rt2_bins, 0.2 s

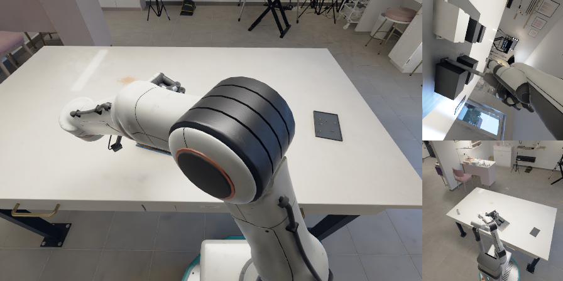R 498 207 169, 2 -96 -26, 100 2 0, 0, tips 93 135 113, 30 46 98, 7 46 82, -16 47 79, -41 59 64. Base. Head 0 50. Camera 18 158 592, 64 0 -77, 0 -100 0

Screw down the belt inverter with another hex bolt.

0 127 128 128 129 128 128 255 128 128 128 128 128 128 128 128 128 128 128 128 128 128 128 128 128 128 128 128
